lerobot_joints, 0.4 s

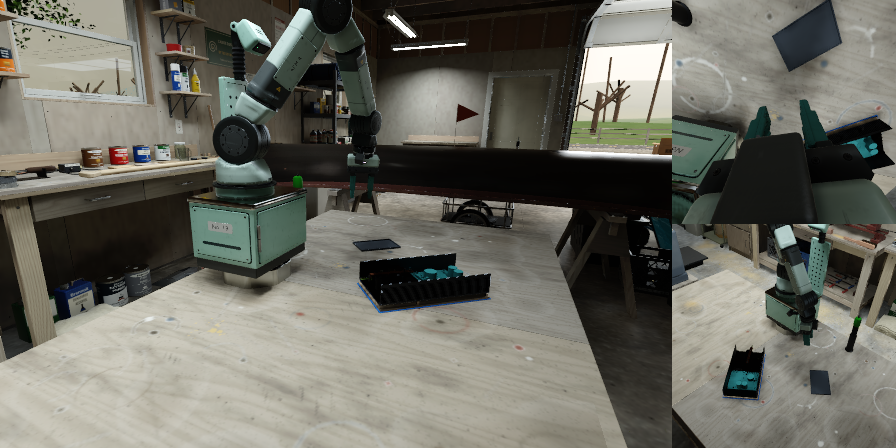R joints -18 30 41 128 -26 28 -37, 206 284 207, -8 11 -99, 91 41 -3, 44. Camera 613 -800 418, -40 88 -26, 91 42 1
{"j1.pos": -17.9, "j2.pos": 30.2, "j3.pos": 41.1, "j4.pos": 128.3, "j5.pos": -25.6, "j6.pos": 27.8, "j7.pos": -37.1, "grip.pos": 47}

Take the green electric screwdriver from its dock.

{"j1.pos": -33.4, "j2.pos": 25.5, "j3.pos": 40.4, "j4.pos": 127.8, "j5.pos": -22.3, "j6.pos": 31.0, "j7.pos": -21.0, "grip.pos": 53}
